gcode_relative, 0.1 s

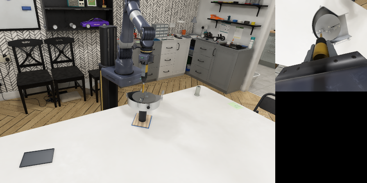R 469 -175 375, -1 0 -100, -47 88 0, 36. Base. Camera 1176 -892 776, -64 61 -46, 67 74 5

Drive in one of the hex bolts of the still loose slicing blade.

G91 G1 X2.7 Y-5.9 Z-7.1 A0.0 B0.0 C0.0 S0.0
